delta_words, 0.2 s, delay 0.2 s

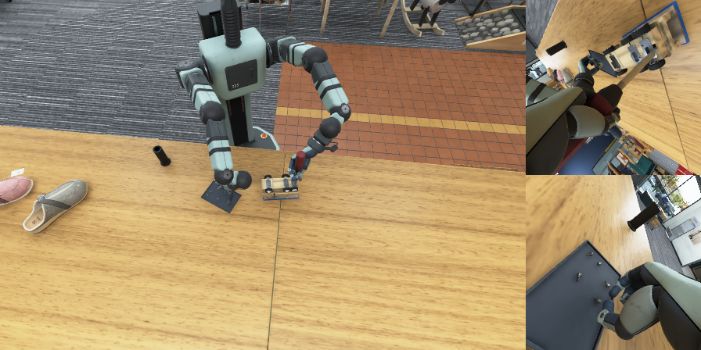R -176 962 470, -3 100 1, -82 -3 57, 1, tips 15 30 90, 15 49 92, 6 36 62, -9 34 56. L 122 779 422, -10 44 -89, 87 -40 -29, 0, tips 15 -53 98, 18 -65 106, 4 -35 102, -10 -49 102. Base. Camera 983, -1 87 49, 100 1 0

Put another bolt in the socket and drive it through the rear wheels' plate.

R left 3 down 14 near 5 ccw 6 close 1t500501500i500499500m500500500r500500500 L down 5t503473478i500507500m501510495r500499500 B500500500
